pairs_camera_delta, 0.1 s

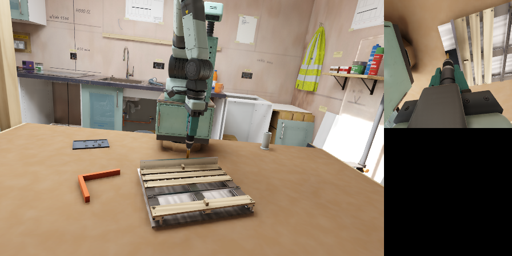R -3 8 835, -12 93 34, 25 36 -90, 31. Camera 1160, 11 -96 -27

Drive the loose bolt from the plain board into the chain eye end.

position x=+0 y=-1 z=+0 rotation rx=-0.1 ry=+0.1 rz=-0.2 grip=-31
